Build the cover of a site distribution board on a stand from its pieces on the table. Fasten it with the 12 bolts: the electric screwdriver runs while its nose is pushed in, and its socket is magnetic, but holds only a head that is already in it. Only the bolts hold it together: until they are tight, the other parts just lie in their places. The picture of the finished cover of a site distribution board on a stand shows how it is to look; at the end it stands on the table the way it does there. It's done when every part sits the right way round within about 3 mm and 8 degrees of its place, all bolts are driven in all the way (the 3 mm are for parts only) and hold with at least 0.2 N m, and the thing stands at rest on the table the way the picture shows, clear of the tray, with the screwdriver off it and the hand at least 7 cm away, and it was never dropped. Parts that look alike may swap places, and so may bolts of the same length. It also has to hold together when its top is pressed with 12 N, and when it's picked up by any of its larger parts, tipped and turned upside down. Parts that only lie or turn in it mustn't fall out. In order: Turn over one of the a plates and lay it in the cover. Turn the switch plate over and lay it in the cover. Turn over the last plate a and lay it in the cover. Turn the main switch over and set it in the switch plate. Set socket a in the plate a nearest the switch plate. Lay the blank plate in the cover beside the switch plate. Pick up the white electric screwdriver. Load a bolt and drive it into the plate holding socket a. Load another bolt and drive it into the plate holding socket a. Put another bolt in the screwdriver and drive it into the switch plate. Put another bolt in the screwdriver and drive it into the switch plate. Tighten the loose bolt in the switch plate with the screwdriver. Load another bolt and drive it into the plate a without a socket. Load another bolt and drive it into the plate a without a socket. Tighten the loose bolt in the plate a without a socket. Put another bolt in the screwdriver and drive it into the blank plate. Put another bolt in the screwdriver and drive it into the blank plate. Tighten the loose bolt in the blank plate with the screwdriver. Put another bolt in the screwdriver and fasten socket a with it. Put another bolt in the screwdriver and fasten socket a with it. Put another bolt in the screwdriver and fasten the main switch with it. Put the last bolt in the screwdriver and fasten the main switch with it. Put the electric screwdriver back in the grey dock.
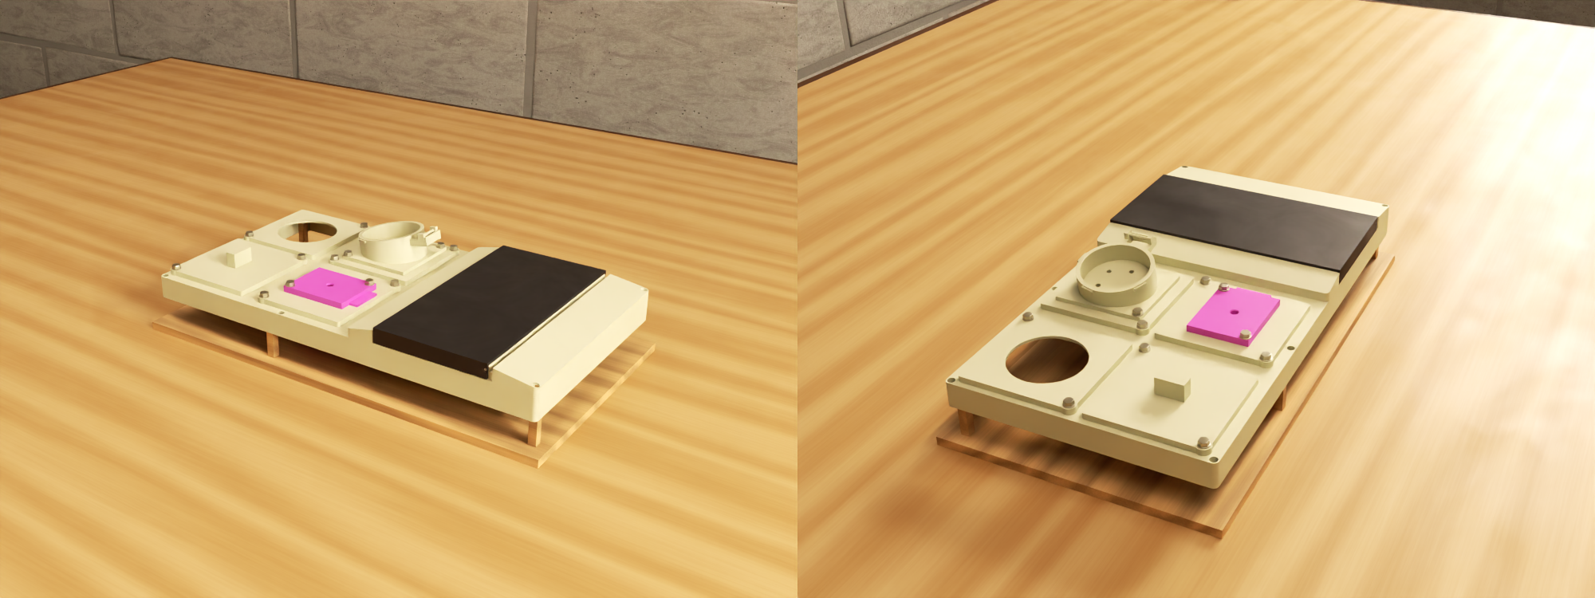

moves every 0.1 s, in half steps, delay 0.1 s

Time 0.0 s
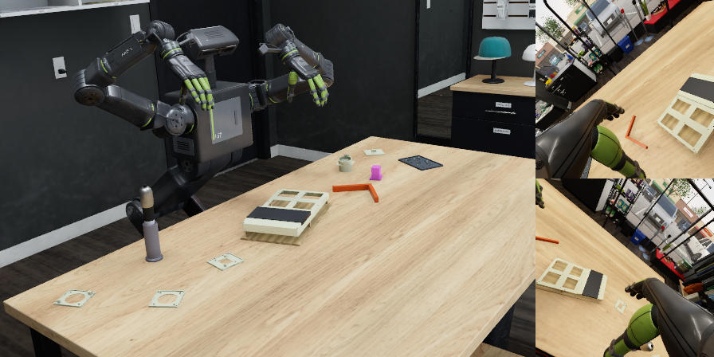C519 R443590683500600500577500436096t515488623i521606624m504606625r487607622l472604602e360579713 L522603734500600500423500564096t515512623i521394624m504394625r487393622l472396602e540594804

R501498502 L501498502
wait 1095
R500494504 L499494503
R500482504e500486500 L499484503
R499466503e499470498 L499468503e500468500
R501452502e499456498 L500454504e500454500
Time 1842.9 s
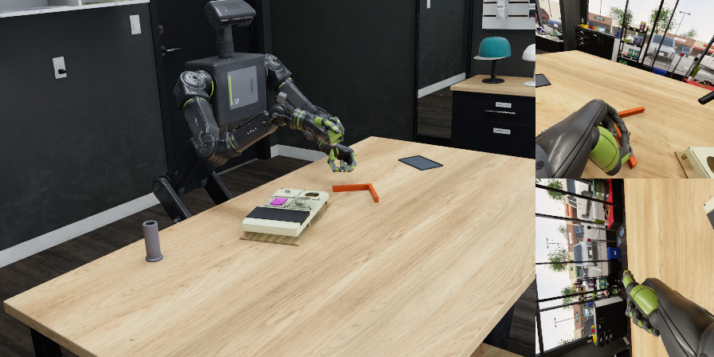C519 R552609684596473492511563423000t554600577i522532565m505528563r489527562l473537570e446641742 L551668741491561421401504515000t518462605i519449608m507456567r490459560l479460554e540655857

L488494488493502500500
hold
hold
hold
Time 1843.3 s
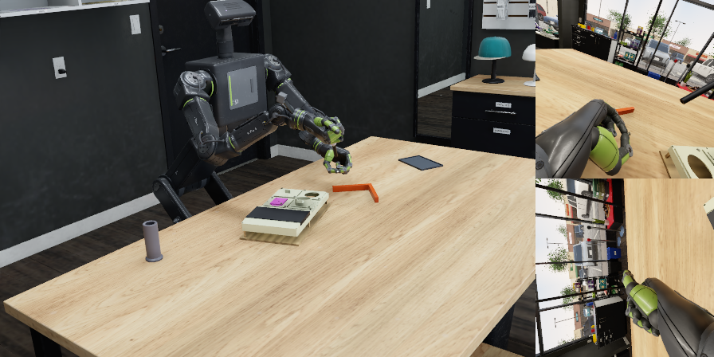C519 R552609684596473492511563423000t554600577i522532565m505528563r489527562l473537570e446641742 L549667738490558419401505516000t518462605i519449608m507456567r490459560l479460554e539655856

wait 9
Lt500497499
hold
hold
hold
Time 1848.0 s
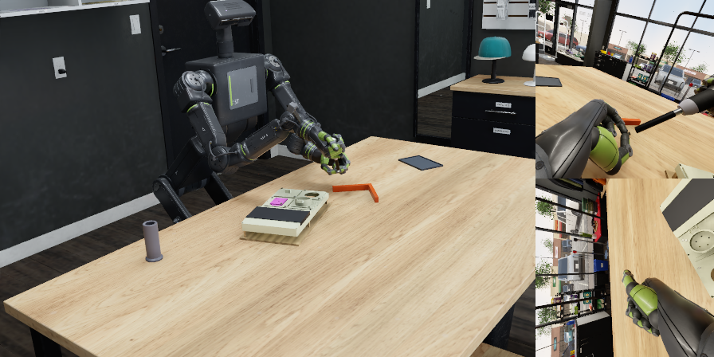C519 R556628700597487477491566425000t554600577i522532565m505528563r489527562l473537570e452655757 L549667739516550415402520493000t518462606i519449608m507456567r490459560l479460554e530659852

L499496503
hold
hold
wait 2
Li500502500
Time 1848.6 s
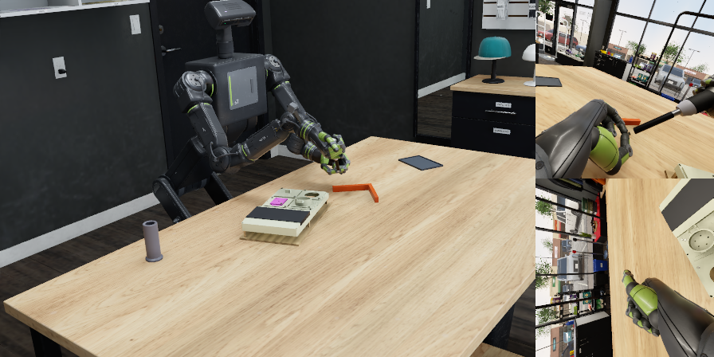C519 R556628700597488477491566425000t554600577i522532565m505528563r489527562l473537570e453656758 L549667739516550415402520493000t518462606i519449608m507456567r490459560l479460554e530660852

hold
hold
Lt501497498i501502498
hold
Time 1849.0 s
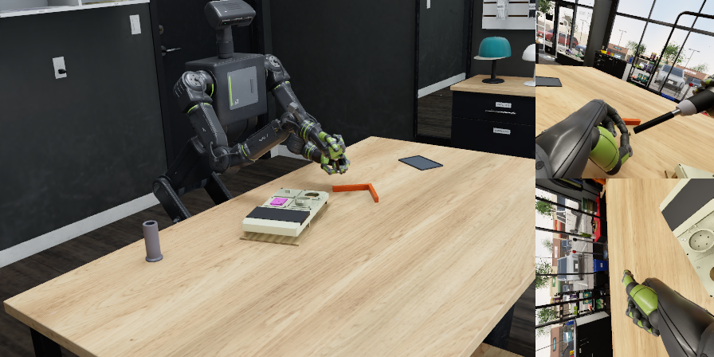C519 R556628700597488477491566425000t554600577i522532565m505528563r489527562l473537570e453656758 L549667739516550415402520493000t517462606i519449609m507456567r490459560l479460554e530660852

hold
hold
Lt500497499
hold
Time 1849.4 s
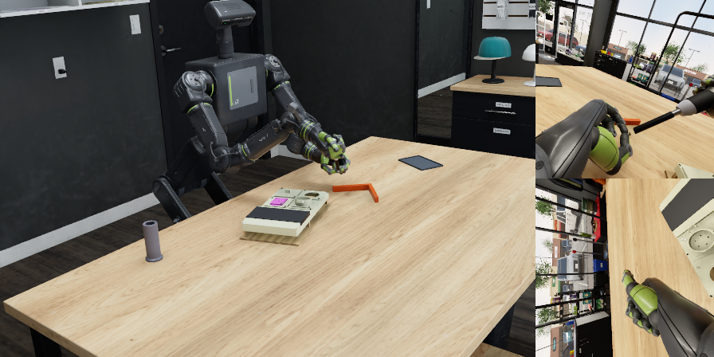C519 R556628700597488477491566425000t554600577i522532565m505528563r489527562l473537570e453656758 L549667739516550415402520493000t518461605i520449608m507456567r490459560l479460554e530660852

hold
Li500503498
hold
hold
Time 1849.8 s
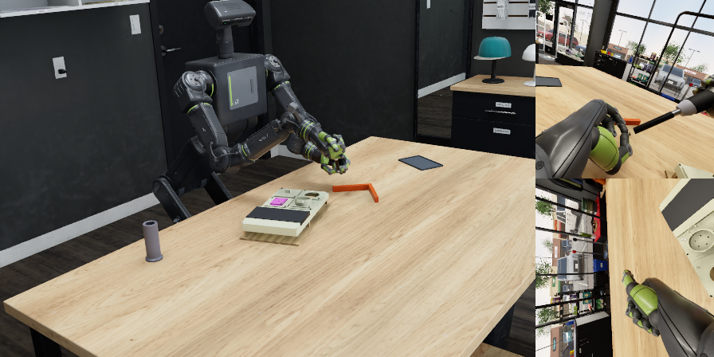C519 R556628700597488477491566425000t554600577i522532565m505528563r489527562l473537570e453656758 L549667739516550415402520493000t517461605i519448608m507456567r490459560l479460554e530660852

hold
hold
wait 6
Lt501498500
Li501504498
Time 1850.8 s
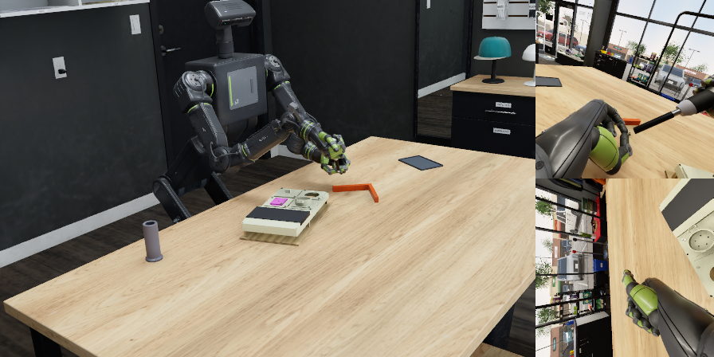C519 R556628700597488477491566425000t554600577i522532565m505528563r489527562l473537570e453656758 L549667739516550415402520493000t517461605i519448608m507457567r490459560l479460554e530660852

hold
hold
Lt501497498
hold
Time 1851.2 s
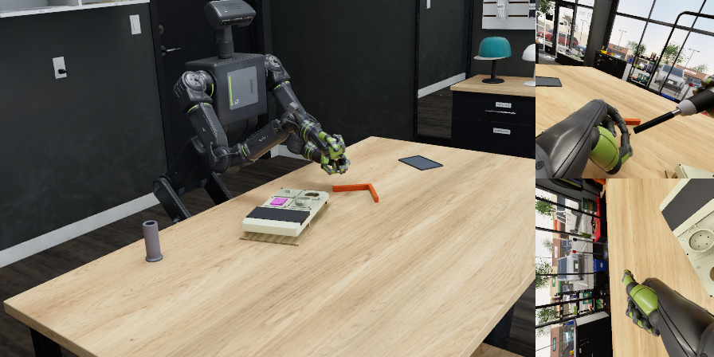C519 R556628700597488477491566425000t554600577i522532565m505528563r489527562l473537570e453656758 L549667739516550415402520493000t518461606i520449608m507457567r490459560l479460554e530660852

hold
hold
hold
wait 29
L499496503499500503500
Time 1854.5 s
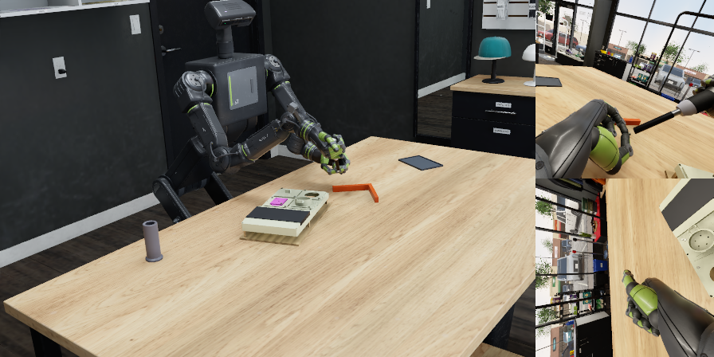C519 R556628700597488477491566425000t554600577i522532565m505528563r489527562l473537570e453656758 L549667739516550415402520493000t518461606i520449608m507457567r490459560l479460554e530660852

L499496503499498506500i500502499
L499494498497496511500
L498492497495494515500e495492489
L497492499497496514500
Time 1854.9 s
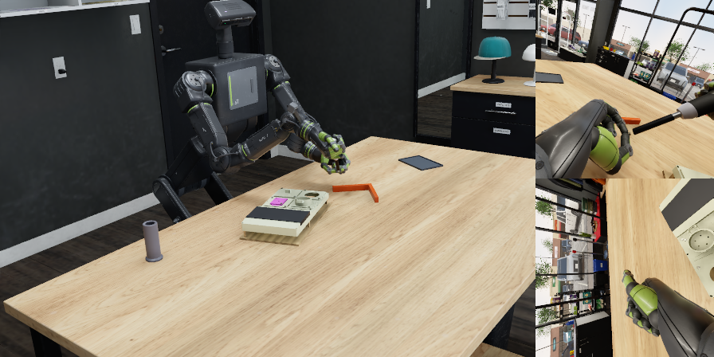C519 R556628700597488477491566425000t554600577i522532565m505528563r489527562l473537570e453656758 L549666738515549414401512490000t518461606i519449608m507457567r490459560l479460554e529659851

L498494501496498509500i500503498e507490493
R500498504 L498494501499498506500
L500494500e512488493
L499494498
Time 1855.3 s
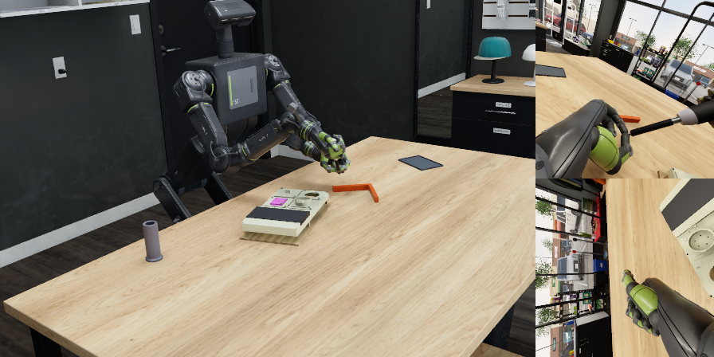C519 R556629700597488477491566425000t554600577i522532565m505528563r489527562l473537570e453656758 L549665737513549414401507489000t518461606i519449608m507457567r490459560l479460554e531657850

L502496499
L500496500
L497496502
hold
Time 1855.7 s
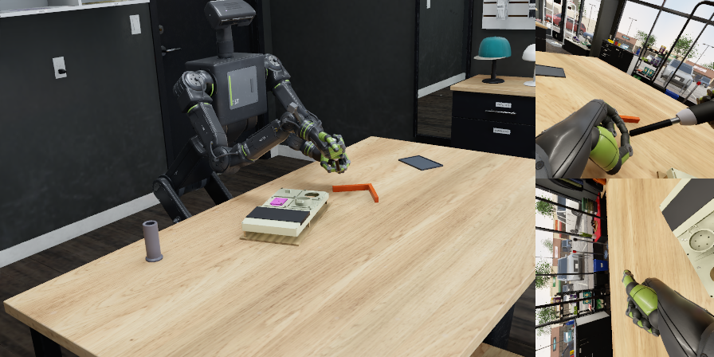C519 R556628700597488477491566425000t554600577i522532565m505528563r489527562l473537570e453656758 L549665737514549414401507488000t518461606i519449608m507457567r490459560l479460554e531657849

L499494503
L501496502
hold
L500496500
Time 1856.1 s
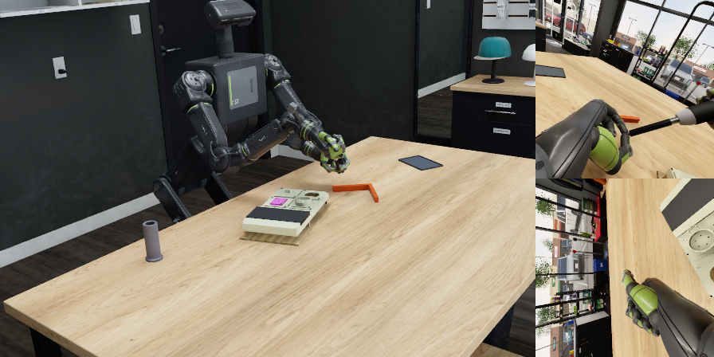C519 R556628700597488477491566425000t554600577i522532565m505528563r489527562l473537570e453656758 L549665737513549414401507489000t518461606i519449608m507457567r490459560l479460554e531657849

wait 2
L499498503
L501500506
L501502509
hold
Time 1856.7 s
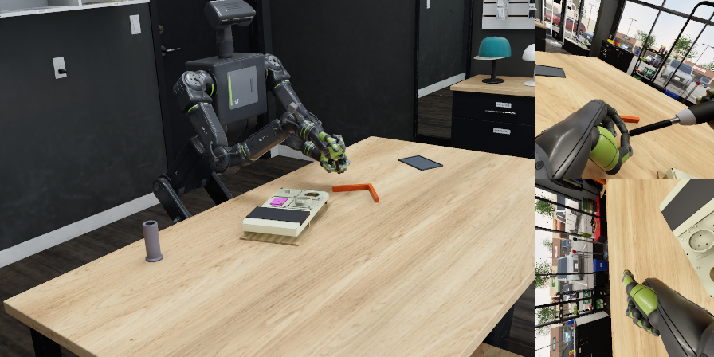C519 R556629700597488477491566425000t554600577i522532565m505528563r489527562l473537570e453656758 L549665737513549414401507489000t518461606i519449608m507457567r490459560l479460554e531657850

L500502504
hold
hold
hold
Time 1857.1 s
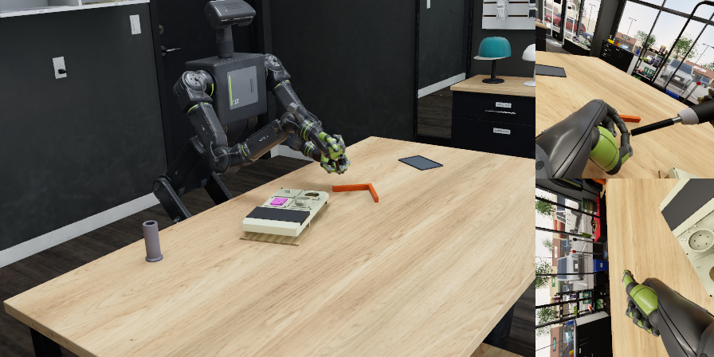C519 R556629700597488477491566425000t554600577i522532565m505528563r489527562l473537570e453656758 L549666738513549414401507489000t518461606i519449608m507457567r490459560l479460554e531657850

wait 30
Lt500497498
hold
hold
Li500502499
hold
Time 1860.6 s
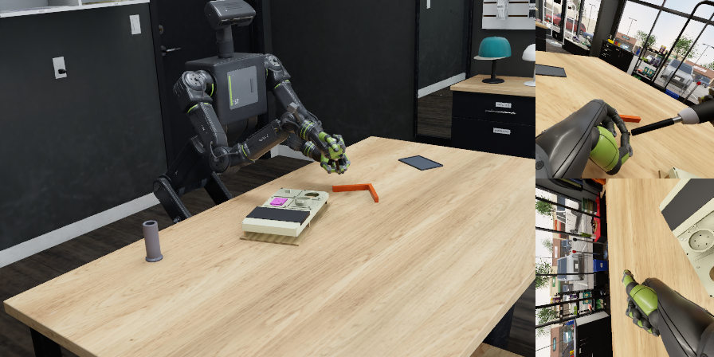C519 R556629700597488477491566425000t554600577i522532565m505528563r489527562l473537570e453656758 L549666738513549414401507489000t518462606i519449608m507457567r490459560l479460554e531657850

hold
hold
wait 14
L499496503498504501500
L500496504499510503500
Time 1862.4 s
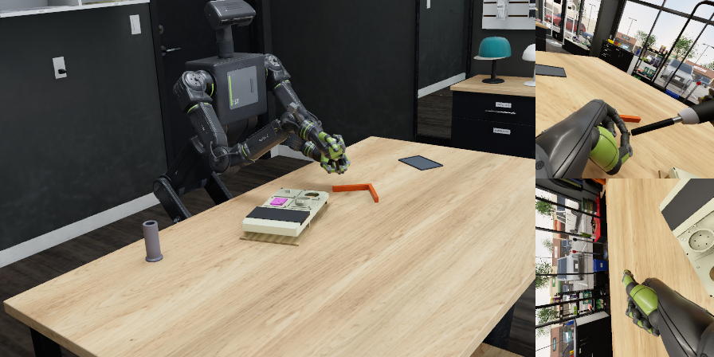C519 R556629700597488477491566425000t554600577i522532565m505528563r489527562l473537570e453656758 L549666738513549414401507489000t518462606i519449608m507457567r490459560l479460554e531657850

R499496503 L502496503500518504500
L503494501500522504500
L503494501502522503500e532486518
L501494502502518503500
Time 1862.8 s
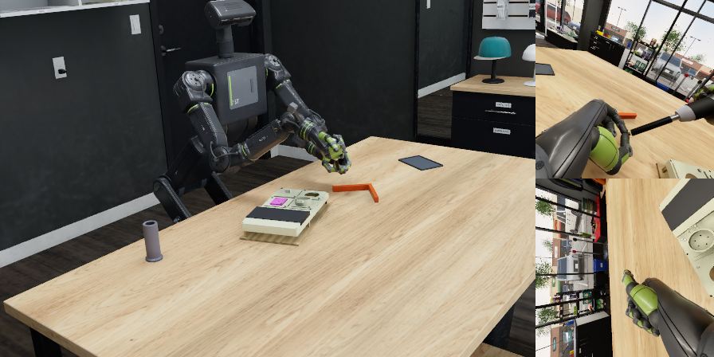C519 R556628700597488477491566425000t554600577i522532565m505528563r489527562l473537570e453656758 L549666738498550413400504504000t518462606i519449608m507457567r490459560l479460554e537656855

L498496501499510503500
L498496501499504503500
hold
L501496502
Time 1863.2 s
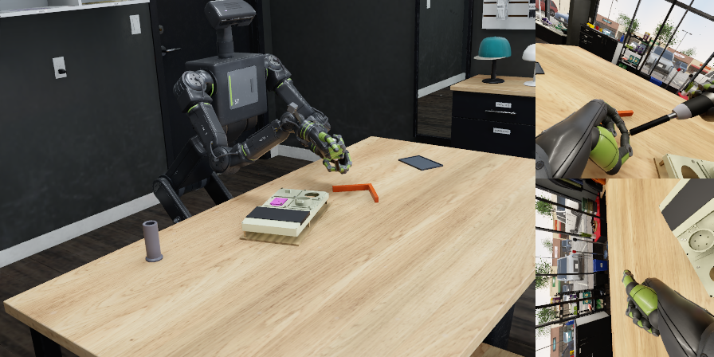C519 R556629700597488477491566425000t554600577i522532565m505528563r489527562l473537570e453656758 L549665737493550414400502509000t518462606i519449608m507457567r490459560l479460554e538655856

L500496500
L498496501
hold
L499496503
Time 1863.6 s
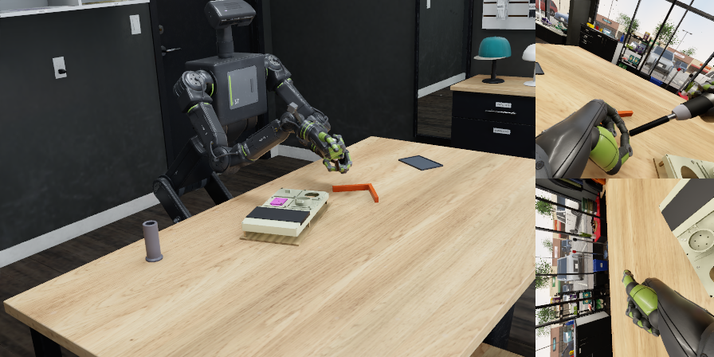C519 R556629700597488477491566425000t554600577i522532565m505528563r489527562l473537570e453656758 L549665737493550414400502509000t518461606i519449608m507457567r490459560l479460554e538655855

hold
hold
L498496501
hold
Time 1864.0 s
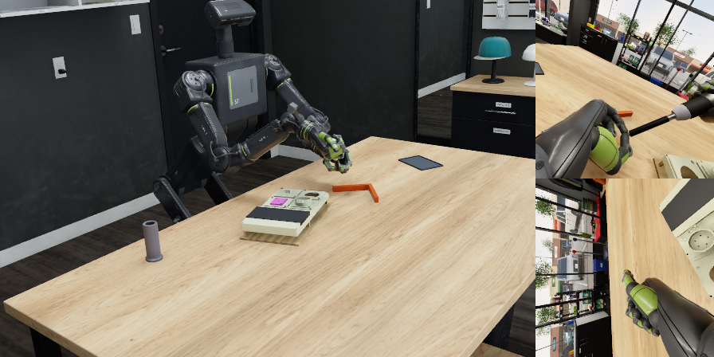C519 R556629700597488477491566425000t554600577i522532565m505528563r489527562l473537570e453656758 L549665737493550414400502509000t518461606i519449608m507457567r490459560l479460554e538655855

L498498501
L499500503
L500502507
L501504509
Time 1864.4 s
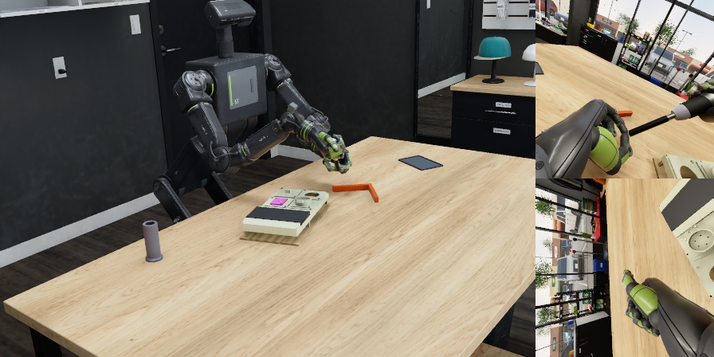C519 R556629700597488477491566425000t554600577i522532565m505528563r489527562l473537570e453656758 L548665737493550414400502509000t518461606i519449608m507457567r490459560l479460554e538655855

L501504509i501503498
L501500506
hold
Lt500499500i500503498
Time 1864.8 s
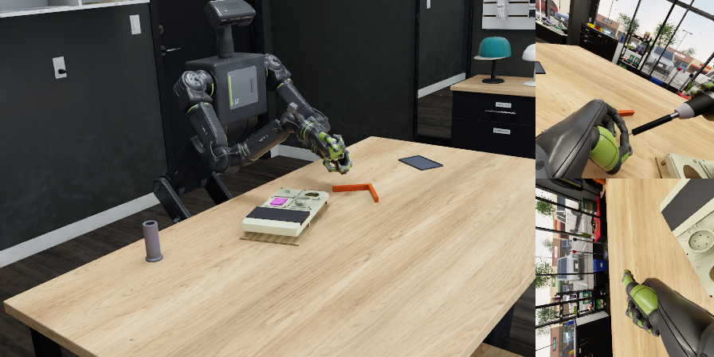C519 R556629700597488477491566425000t554600577i522532565m505528563r489527562l473537570e453656758 L549666738493550414400502509000t518460605i519449608m507457567r490459560l479460554e538655856

L498498501
hold
L499496503
hold
hold
L499498503
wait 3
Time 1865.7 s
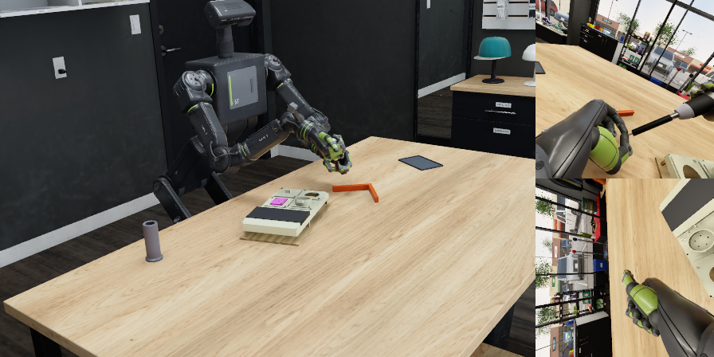C519 R556629700597488477491566425000t554600577i522532565m505528563r489527562l473537570e453656758 L549666738493550414400502509000t518460605i519450608m507457567r490459560l479460554e538655856

hold
hold
hold
hold
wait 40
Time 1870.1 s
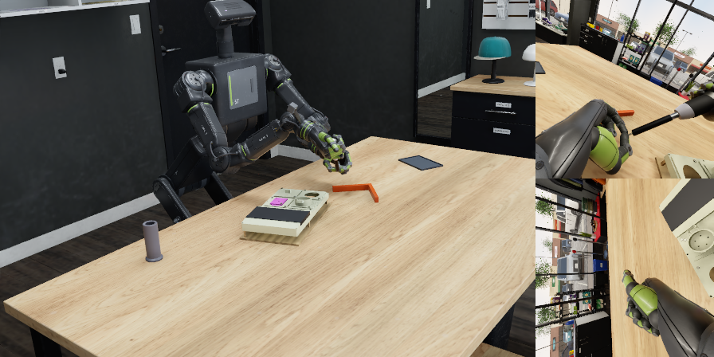C519 R556629700597488477491566425000t554600577i522532565m505528563r489527562l473537570e453656758 L549666738493550414400502509000t518460605i519450608m507457567r490459560l479460554e538655856

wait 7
Lt500500501i500500499m499500502r499500501l500500501
Lt500503501i499495500m499500505r500500502l500501503
Lt500505501i499492500r500500502l500501504
Li499493500m500499504r500500502l500501504
Lm500500502r500500502l500500502
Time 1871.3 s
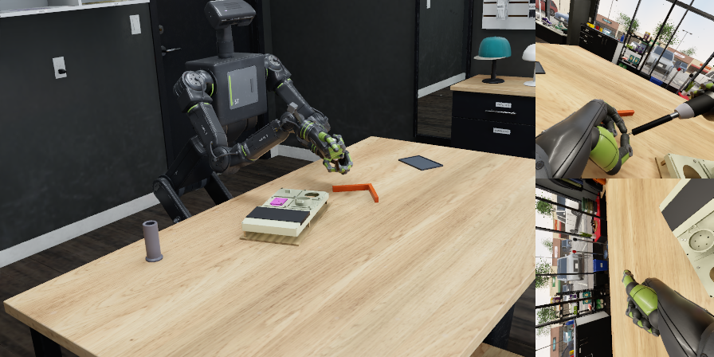C519 R556628700597488477491566425000t554600577i522532565m505528563r489527562l473537570e453656758 L549666738493550414400502509000t518464606i519444607m506457572r490459562l478461558e538656856

L499498503m500500502r500500502
R499492498 L500498507r500500502l501500501
R496486493 L498498513
R485480491495502503500 L494496518r500501501
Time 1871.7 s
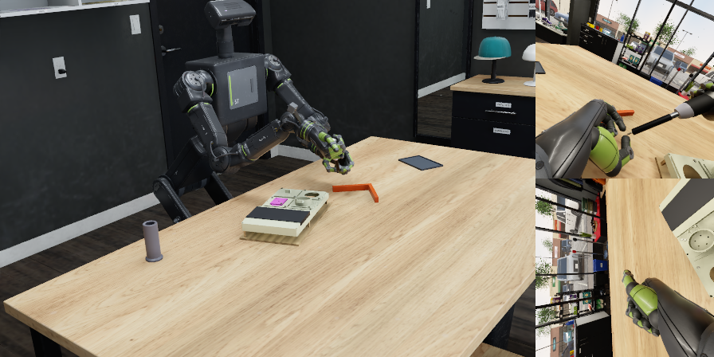C519 R556628699597488477491566425000t554600577i522532565m505528563r489527562l473537570e453655758 L549666739493550414400502509001t518465606i518441608m506456574r490459565l479461560e538656857

R472476489489502505500 L484492517500502500500r500501501
R456472489481502507500 L463486504501504502500e497500495
R442468493472502508500 L441482492
R430466496464504510500 L421478478502504503500
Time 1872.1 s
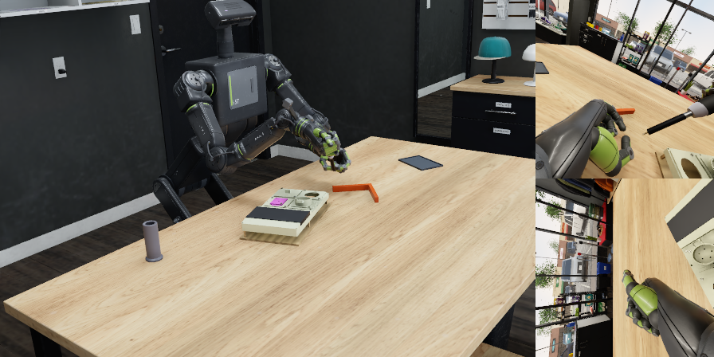C519 R549623697597489477487556418000t554600577i522532565m505528563r489527562l473537570e446656754 L543665740491550414401501511002t518465606i518441608m506456574r490460566l479461560e537657857

R423466500460506511500e427510484 L408478472500504504500e463498452
R418468504460506511500 L405476467500504504500e471482445
R416470505458504512500 L408476465500504504500e486464438
R419468505458504512500 L416478467502504503500e494454440
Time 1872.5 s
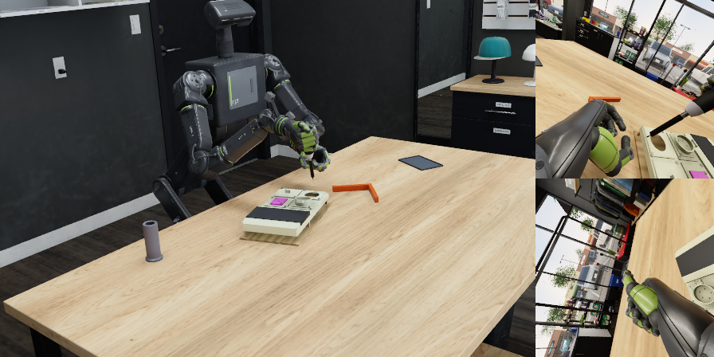C519 R531617696597489476480528406000t554600577i522532565m505528563r489527562l473537570e429658751 L523660733487551415401498513002t518465606i518441608m506456574r490460566l479461560e531653845

R423472505458504512500 L427480472502504503500e493454446
R432480504464504510500 L446486484e493466462
R444492504472504508500 L468492494501502502500
R464504506480502505500 L486494499e498490489
